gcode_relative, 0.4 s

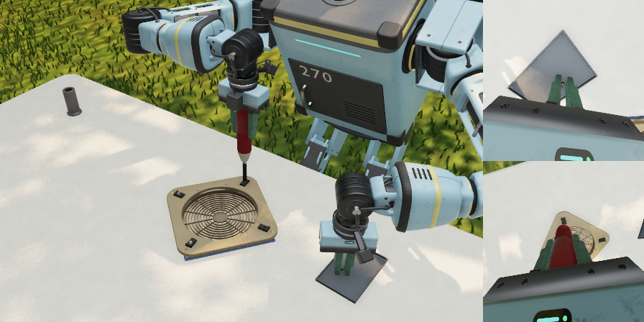R 365 -101 194, 0 -1 -100, -1 100 -1, 36. L 467 231 15, 0 0 -100, 53 -85 0, 10. Base. Camera 1142 477 837, -63 -48 -61, -59 81 -2

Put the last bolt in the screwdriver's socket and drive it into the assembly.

T1 G91 G1 X0.6 Y-0.8 Z0.0 A0.0 B0.0 C0.0 S25.6
T2 G91 G1 X-7.9 Y-5.5 Z0.3
